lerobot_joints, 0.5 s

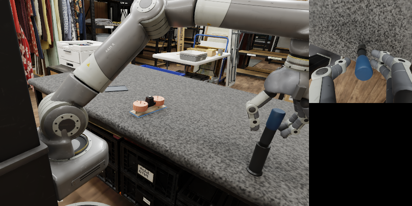R joints 21 40 -64 74 5 108 -45, 394 -501 174, 7 6 -100, 32 -95 -3, 57, tips 0 -41 176, 30 39 178, 0 39 178, -30 123 159. Torso joints 533. Base. Camera -186 -488 427, 76 52 -40, 59 -81 7
{"j1.pos": 21.4, "j2.pos": 40.2, "j3.pos": -63.9, "j4.pos": 74.2, "j5.pos": 5.4, "j6.pos": 107.7, "j7.pos": -44.6, "grip.pos": 37, "thumb_x.pos": 0.0, "thumb_y.pos": -41.2, "thumb_z.pos": 175.8, "index_x.pos": 30.3, "index_y.pos": 39.2, "index_z.pos": 177.8, "middle_x.pos": 0.0, "middle_y.pos": 38.9, "middle_z.pos": 178.4, "ring_x.pos": -30.3, "ring_y.pos": 123.0, "ring_z.pos": 158.6, "t1.pos": 533.0, "forward.pos": 0.0, "left.pos": 0.0, "turn_left.pos": 0.0}

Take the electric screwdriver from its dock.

{"j1.pos": 19.3, "j2.pos": 42.3, "j3.pos": -64.9, "j4.pos": 79.1, "j5.pos": 10.8, "j6.pos": 101.5, "j7.pos": -43.9, "grip.pos": 16, "thumb_x.pos": 0.0, "thumb_y.pos": -24.3, "thumb_z.pos": 172.1, "index_x.pos": 30.3, "index_y.pos": 25.9, "index_z.pos": 175.6, "middle_x.pos": 0.0, "middle_y.pos": 25.3, "middle_z.pos": 175.4, "ring_x.pos": -30.3, "ring_y.pos": 110.2, "ring_z.pos": 168.7, "t1.pos": 534.3, "forward.pos": 0.1, "left.pos": 0.0, "turn_left.pos": 0.0}
